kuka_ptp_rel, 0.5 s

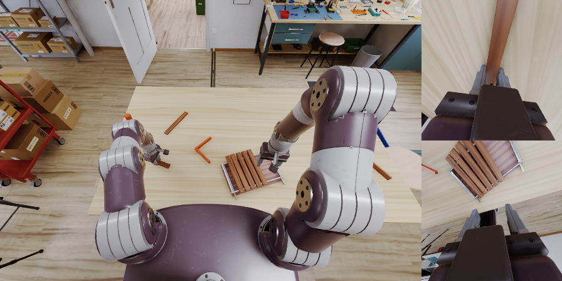R joints 7 13 31 118 0 17 0, 348 -225 1053, 0 0 -100, -13 -99 0, 60. L joints 19 86 14 56 -1 24 52, 487 332 776, -1 0 -100, 94 -35 -1, 26. Torso joints 859. Base. Camera 14 2 1723, 55 1 -83, 2 -100 0

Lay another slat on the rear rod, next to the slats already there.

R: PTP_REL {A1 0.04, A2 -0.04, A3 0.02, A4 0.05, A5 0.02, A6 -0.04, A7 -0.06}
L: PTP_REL {A1 -0.22, A2 -8.04, A3 2.19, A4 6.65, A5 0.02, A6 -0.90, A7 -0.78}
L: GRIP(21.3)
